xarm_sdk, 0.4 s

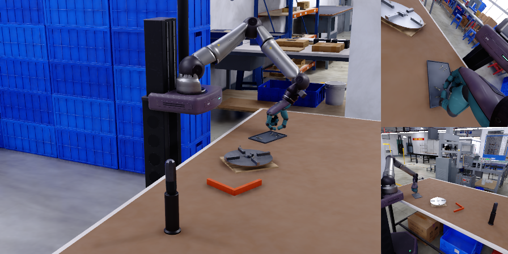R 440 66 26, 6 -6 -100, -82 -57 -2, 0, tips 18 37 106, 19 57 108, 7 43 74, -9 40 66, -21 39 60. Base. Camera 1054 -1987 682, -43 86 -29, 89 45 -1
arm.set_servo_cartesian([440.1, 66.0, 25.8, -179.0, -4.6, -55.3])
arm.set_gripper_position(0)
arm.move_thumb(17.5, 36.9, 106.4)
arm.move_index(18.7, 57.1, 107.8)
arm.move_middle(6.7, 42.9, 73.7)
arm.move_ring(-9.5, 40.0, 65.6)
arm.move_little(-21.1, 39.3, 60.0)
base.move(0.0, 0.0, 0.0)

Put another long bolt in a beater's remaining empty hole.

arm.set_servo_cartesian([441.3, 65.4, 15.1, -180.0, -6.4, -56.3])
arm.move_thumb(17.4, 37.0, 106.4)
arm.move_index(18.7, 56.9, 107.8)
arm.move_middle(6.7, 42.5, 73.4)
arm.move_ring(-9.4, 40.0, 65.7)
arm.move_little(-20.9, 39.2, 59.4)
base.move(0.1, -0.1, 0.0)
